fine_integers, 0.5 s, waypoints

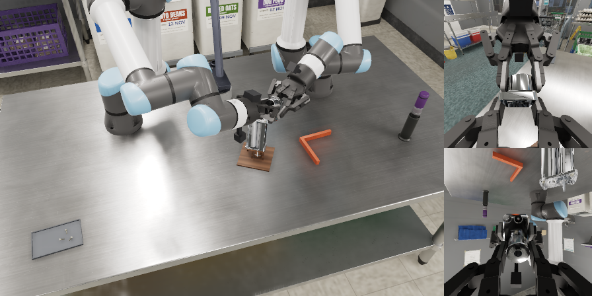R 490 10 333, -46 80 -38, -86 -50 -2, 34. L 475 43 305, 47 -80 -38, -86 -50 -1, 39. Camera 1279 -348 1043, -67 19 -72, 27 96 -1
49019,993,33306,-19345,10971,12844,3382,47538,4254,30460,19325,-11172,13012,3874

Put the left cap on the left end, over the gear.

48929,947,33351,-19338,10989,12859,22,47506,4268,30484,19340,-11138,12919,5021
